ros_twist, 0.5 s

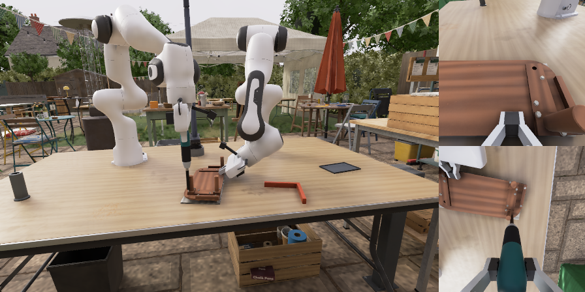R 558 -49 227, 0 1 -100, 100 -7 0, 31. L 394 94 34, -21 -83 -52, -97 24 -1, 0. Camera 1301 -38 380, -96 13 -25, 14 99 -3

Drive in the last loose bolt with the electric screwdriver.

right_twist: {linear: {x: -0.001, y: 0.000, z: 0.000}, angular: {x: 0.00, y: 0.00, z: 0.00}}
right_gripper: {position: 0.022}
left_twist: {linear: {x: 0.000, y: 0.000, z: 0.000}, angular: {x: 0.00, y: 0.00, z: 0.00}}
left_gripper: {position: 0.000}
